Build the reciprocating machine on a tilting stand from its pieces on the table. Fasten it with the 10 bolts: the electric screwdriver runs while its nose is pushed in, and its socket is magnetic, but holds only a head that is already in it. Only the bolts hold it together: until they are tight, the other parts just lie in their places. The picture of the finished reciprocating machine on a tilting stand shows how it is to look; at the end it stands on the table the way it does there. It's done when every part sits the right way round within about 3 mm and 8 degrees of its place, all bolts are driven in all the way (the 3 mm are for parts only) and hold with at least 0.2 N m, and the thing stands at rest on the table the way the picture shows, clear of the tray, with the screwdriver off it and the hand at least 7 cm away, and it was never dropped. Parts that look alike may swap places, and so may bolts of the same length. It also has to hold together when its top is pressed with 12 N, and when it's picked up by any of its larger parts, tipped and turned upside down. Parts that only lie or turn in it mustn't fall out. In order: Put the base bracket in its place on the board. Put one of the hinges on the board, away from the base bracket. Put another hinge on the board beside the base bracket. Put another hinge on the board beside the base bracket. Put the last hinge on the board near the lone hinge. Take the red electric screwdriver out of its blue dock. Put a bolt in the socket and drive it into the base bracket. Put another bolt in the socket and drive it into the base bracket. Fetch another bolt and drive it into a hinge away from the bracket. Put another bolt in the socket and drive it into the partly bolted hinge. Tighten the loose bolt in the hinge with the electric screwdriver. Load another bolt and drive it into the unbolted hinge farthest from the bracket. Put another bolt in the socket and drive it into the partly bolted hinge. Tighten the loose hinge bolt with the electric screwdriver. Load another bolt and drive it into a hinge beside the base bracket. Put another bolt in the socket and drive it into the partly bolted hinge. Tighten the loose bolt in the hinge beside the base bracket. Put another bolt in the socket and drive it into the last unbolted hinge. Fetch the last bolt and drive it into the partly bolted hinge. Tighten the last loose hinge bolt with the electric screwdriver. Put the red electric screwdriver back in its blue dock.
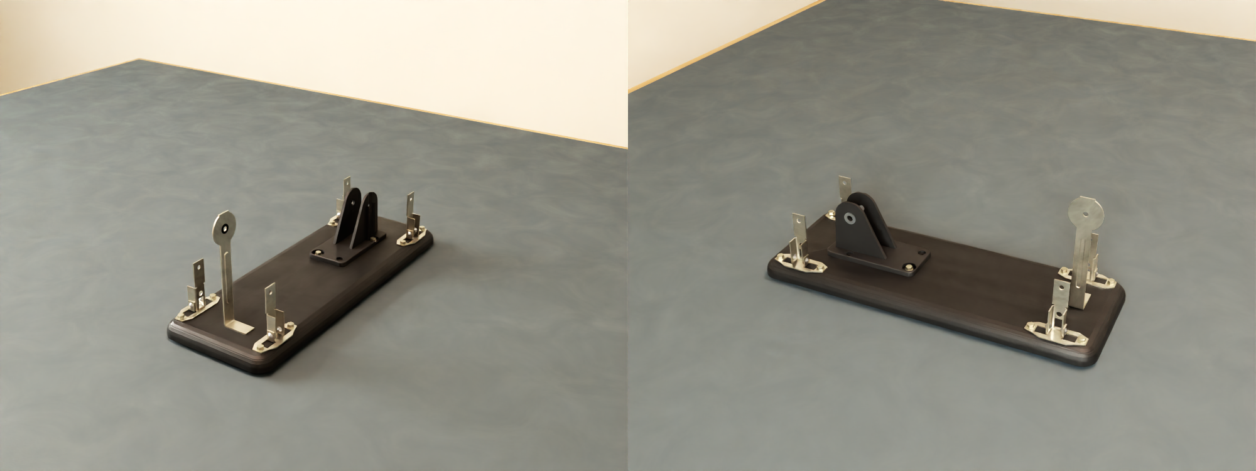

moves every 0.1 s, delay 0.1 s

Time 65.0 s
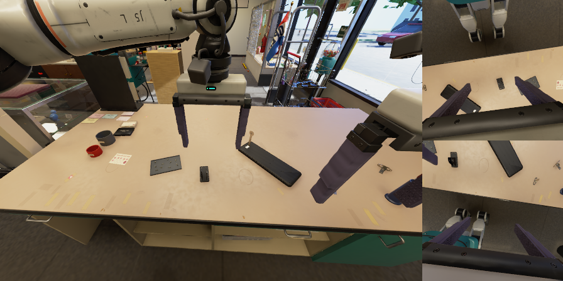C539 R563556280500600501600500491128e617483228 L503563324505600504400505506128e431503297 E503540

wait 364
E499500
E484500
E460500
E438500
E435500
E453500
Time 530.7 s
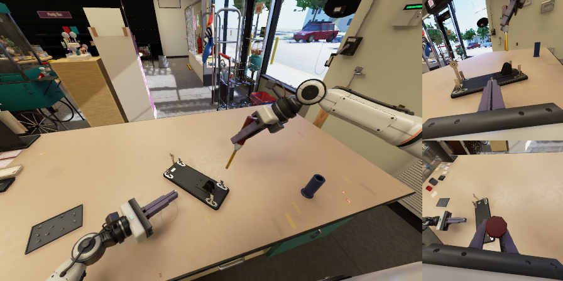C539 R524586354440577520573543554030e619546291 L467629326564524573575502433001e401601205 E486540

hold
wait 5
R492498496501498499500
R481498491503495498500
R470498486505491497500e487499514
R463498482506489496500
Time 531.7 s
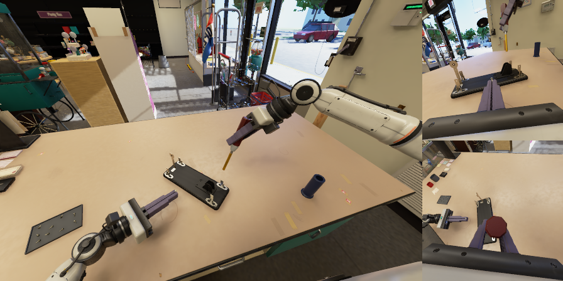C539 R520585352440578519571540558030e617546293 L467629326564524573575502433001e401601205 E486540

R459496480506488495500
R459496479506488495500
R460497480507488496500
R460496481507488496500
R459495481506488495500e465493521
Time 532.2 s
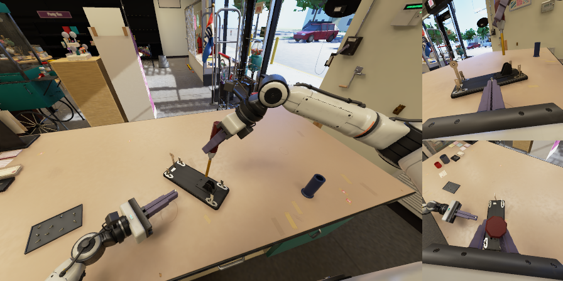C539 R496584340444581516557524578030e604546304 L467628326564524573575502433001e401601205 E486540

R458495481506488495500
R458495482507487496500
R460496482507487496500
R462496483506489496500
R466499483506490496500
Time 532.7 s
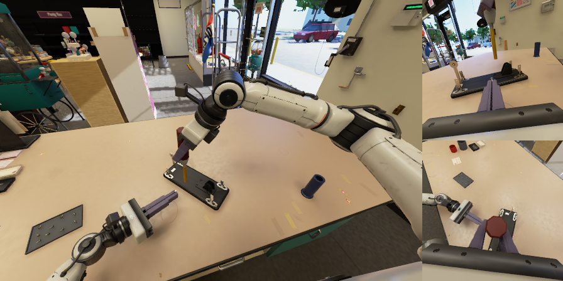C539 R473583330448585513538509592030e582543314 L467629326564524573575502434001e401601205 E486540

R475504488505492497500e474494505
R486512493502495499500
R494514498501498500500
R498512499
R500506499
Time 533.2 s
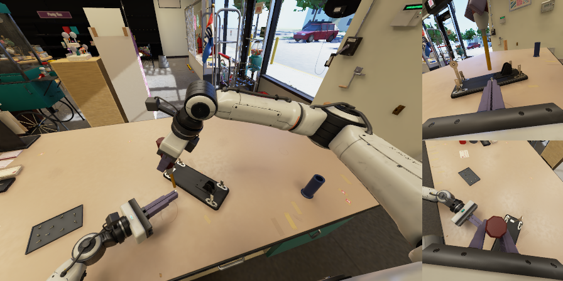C539 R463587326450586513529502596030e570543317 L467629326564524573575502433001e401601205 E486540

R501501500
hold
hold
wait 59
L500498500501500500508
L500495501
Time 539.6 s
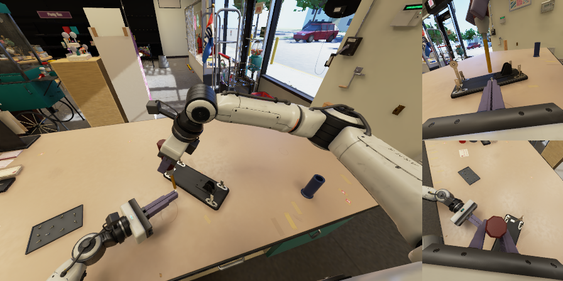C539 R463589326450586513529502596030e570544317 L467629326564524573575502433001e401601205 E486540

L500493501
L499493501
L499494500
L500495500
hold
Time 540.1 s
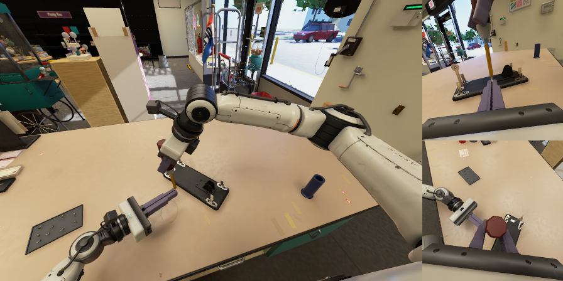C539 R463589326450586513529502596030e570544317 L467626326564523573575502433002e400600206 E486540

L500498500
L500498500
L500498500
L500496500
L500495500
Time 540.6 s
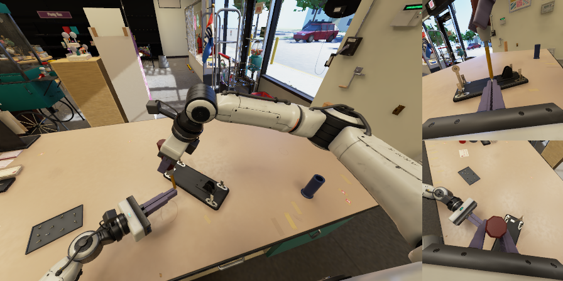C539 R463589326450586513529502596030e570544317 L467625326564523573575503434002e399600206 E486540

L501493500
L501492500
L500492500
L500492500
L500492500501500498508
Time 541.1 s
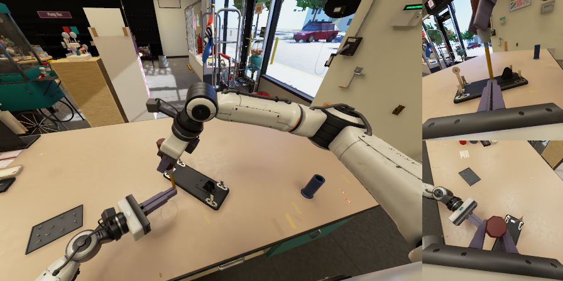C539 R463588325450586513528503596030e570544317 L467623326564524573575503434003e397598206 E486540

L501494500503500496500
L502496501505500495500
L502497501505500495500
L501497500505500495500
R500505500500500499500 L501497500506500495500
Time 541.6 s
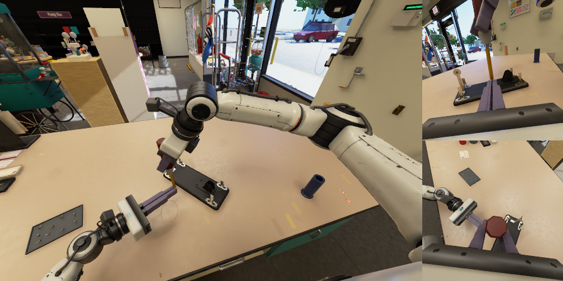C539 R463588326450586513529502596030e570543317 L467622326565519574575502434002e402602205 E486540

L501497500505500496500
hold
hold
L501499500
L501501499
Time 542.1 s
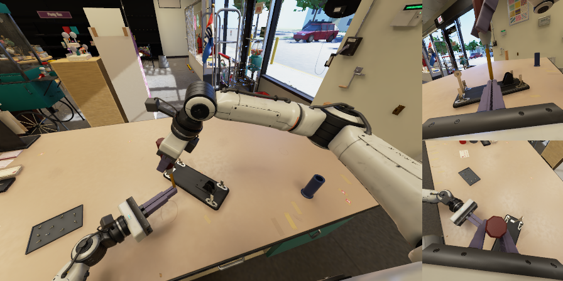C539 R463588325450586513528502596030e570543317 L467622326566511575575502434002e408605203 E486540

R501504500 L500501499
L500501499501500499500
hold
L500500500
hold
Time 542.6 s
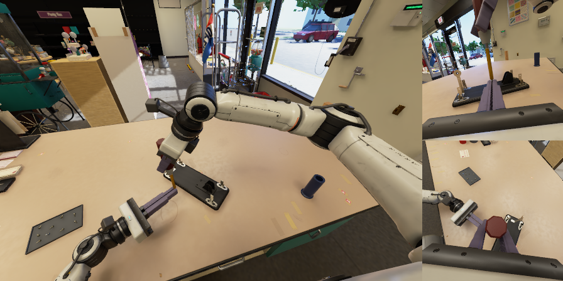C539 R463588325450586512528503596030e570543317 L467623326566510575575502434002e409606203 E486540

hold
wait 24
L500499500500500499490
L500504500
L500508500
L500511500
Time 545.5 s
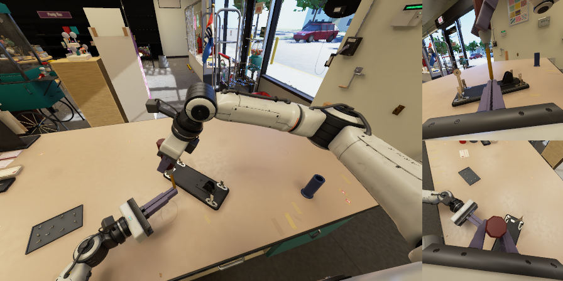C539 R463589326450586513529502596030e570544317 L467623327566510575575501434002e410606203 E486540

L500510500
L500506500
hold
hold
hold
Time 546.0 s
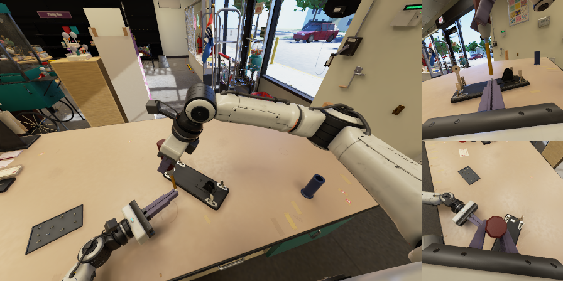C539 R463589326451586513529502596030e570544317 L467627327566509575575501434001e413607203 E486540

hold
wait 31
L500500500498500503500
L499501499495500506500
L499500499493501507500e466483508
L500500499492501507500
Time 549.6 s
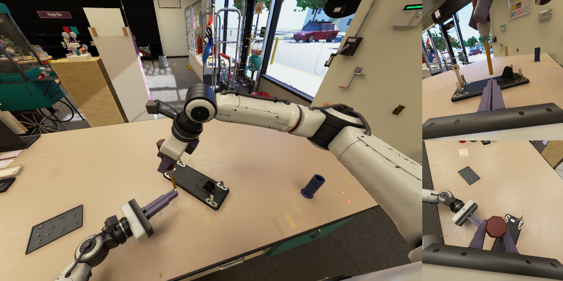C539 R463589326451586513529502596030e570544317 L467627326565517574575502434001e408605204 E486540

R500499500 L499500499494500506500
L499500498496500505500
L500499498497500503500
hold
L500500500
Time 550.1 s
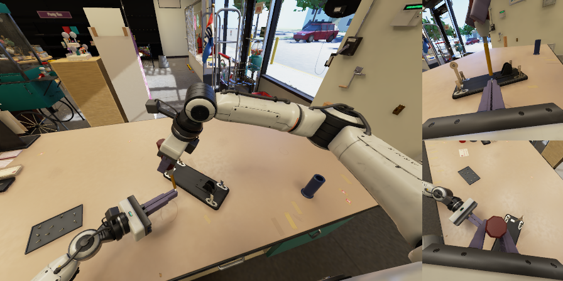C539 R463589326451586513529502596030e570544317 L467627326563530572574503433001e394595209 E486540

hold
hold
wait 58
L500498500500500500508
L500495500
L500494500
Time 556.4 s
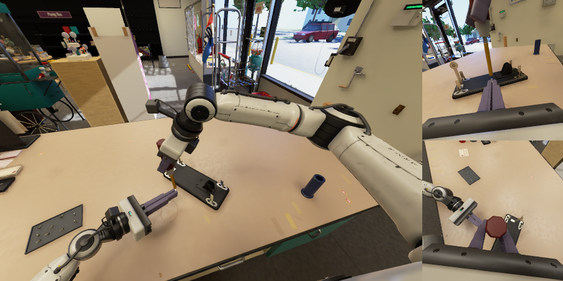C539 R463589326451586513529502596030e570544317 L467626326563530572574503433001e393595209 E486540

L500495500
L500496501
L500497500
L501498500
L501498500
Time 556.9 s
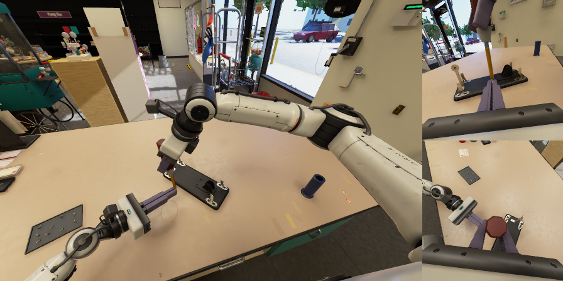C539 R463589326451586513529502596030e570544317 L466624326563530572574503433002e392594210 E486540

L500497500
L500496499
L500495500
L500494501
L500493501
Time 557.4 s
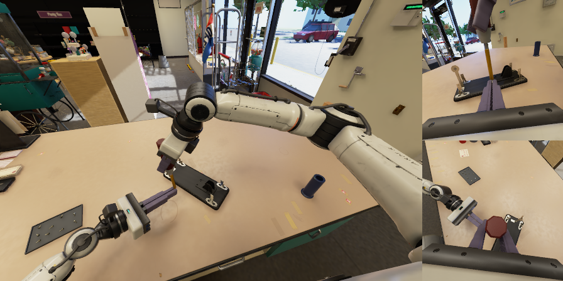C539 R463588326450586513529502596030e570543317 L467623326563530572574503433002e391593210 E486540

L501492501
L502493501502500498500
L502494501505500495500
L502496501507500493500
L502497501507500493500e525521488
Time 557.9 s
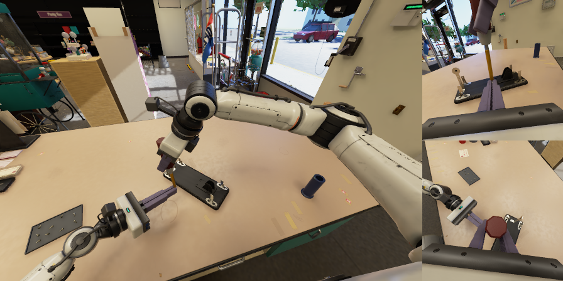C539 R463588326451586513529502596030e570543317 L467621326564527572574502433002e392594209 E486540

L502497501507500493500
L501497501507500493508
L501497501506499494500
hold
L501498500
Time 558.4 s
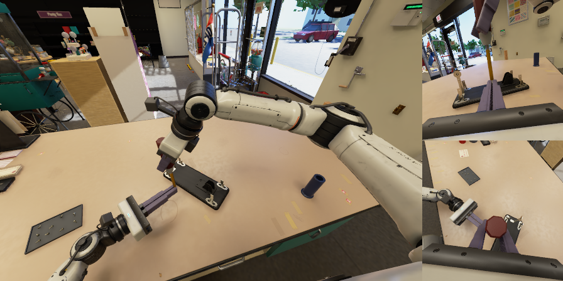C539 R463587326451586513528502596030e570543317 L467621327566511574575501433003e406604204 E486540

L500500500
L500501500
L500502499
hold
L500500500500500500508
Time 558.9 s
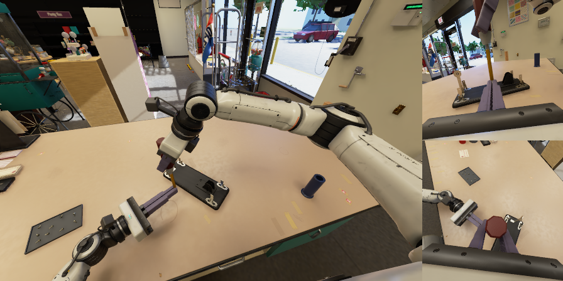C539 R463588326450586513529502596030e570543317 L467621327566510574575501434002e407605204 E486540

L501500500
hold
hold
hold
hold
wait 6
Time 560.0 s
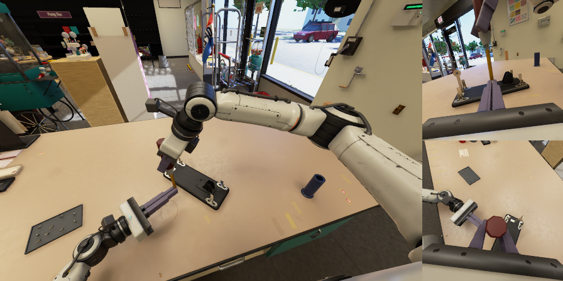C539 R463588326451586513529502596030e570543317 L468622327566510575575501434002e407605204 E486540

hold
hold
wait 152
L500498500501500499515
L500499500501500499514
hold
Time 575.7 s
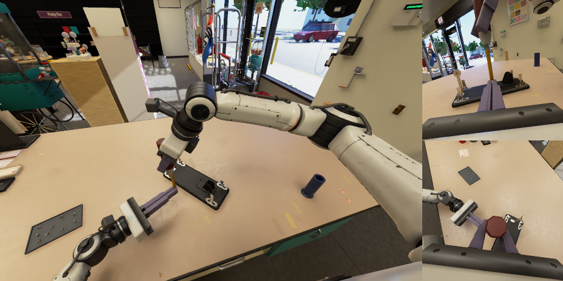C539 R463588326451586513529502596030e570543317 L468622327566510575575501434002e408605204 E486540

L500499500500500500500
hold
hold
hold
R500492501 L495505495
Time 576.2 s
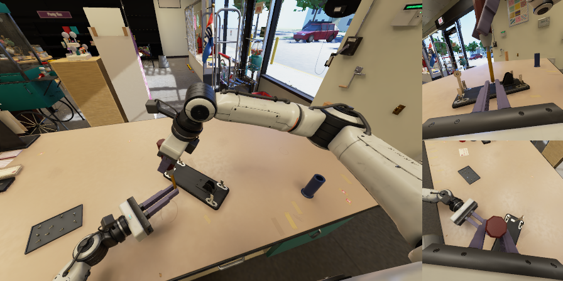C539 R463589325451586513529502596030e570543317 L468621327566510575575501434016e407605204 E486540

R502483503 L488510489499500500493
R511484510 L477511487492499500500
R524495520 L466508491481498501500
R532503527e530502494 L460506494474497501500
R534506529 L457504495472496501500
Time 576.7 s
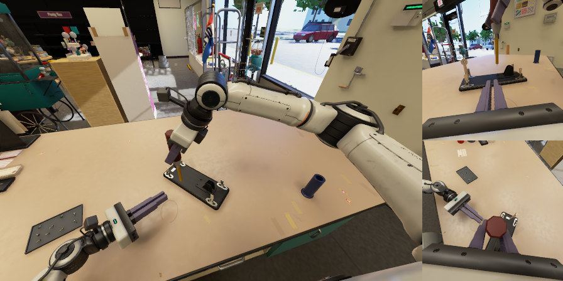C539 R471585332451586513529502596030e575542316 L455626322564525573576489436008e398598200 E486540

R532508528 L456503493471495502500
R529511524 L456503493471493502500
R520515517 L455502493472491502500
R509522507 L455502492472490503500
R502524502 L455503492473488504500
